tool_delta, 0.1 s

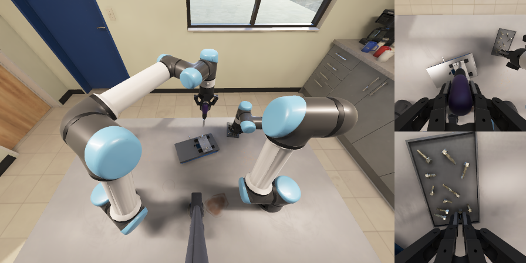R 292 828 601, 0 100 -1, 96 0 -28, 7. L 47 529 577, -1 100 -1, 100 1 1, 34. Camera 1616, 0 80 60, 100 0 0

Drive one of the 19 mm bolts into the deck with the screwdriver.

R500500501500500500501 L500552499498500500490
